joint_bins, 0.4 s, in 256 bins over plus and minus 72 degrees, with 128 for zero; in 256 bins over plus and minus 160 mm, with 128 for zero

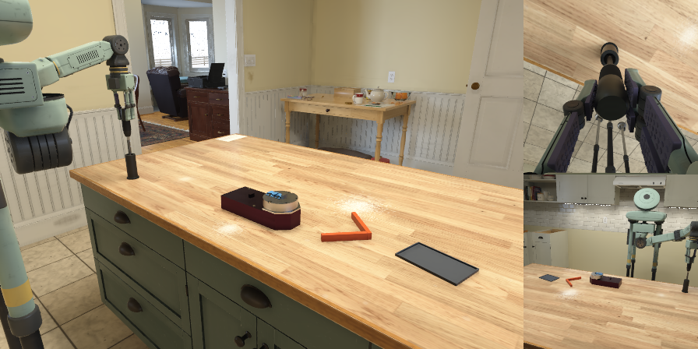R joints -85 106 77 73 77 106 -20, 628 418 1010, 1 -1 -100, 46 -89 1, 29. Torso joints 618. Base. Camera 12 -884 1222, 68 66 -32, 69 -72 -1

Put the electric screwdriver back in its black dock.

125 122 132 136 132 121 125 0 128 128 128 128
